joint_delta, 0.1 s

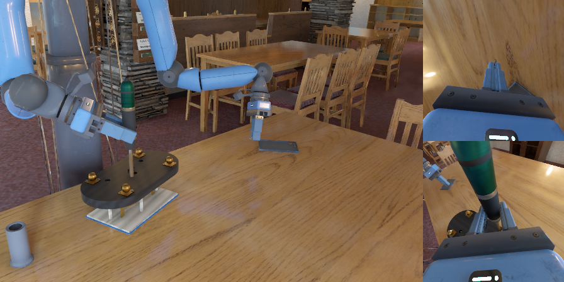R joints 6 3 108 59 -83 118, 530 -71 251, 38 81 -44, 91 -42 0, 30. L joints 51 6 94 22 -102 23, 384 461 81, 27 -28 -92, -89 30 -35, 2. Torso joints 724. Base. Camera 1291 -403 573, -74 55 -38, 58 81 3

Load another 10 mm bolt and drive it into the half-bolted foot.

R485479555492494536470 L480465539580482574498 B500500500
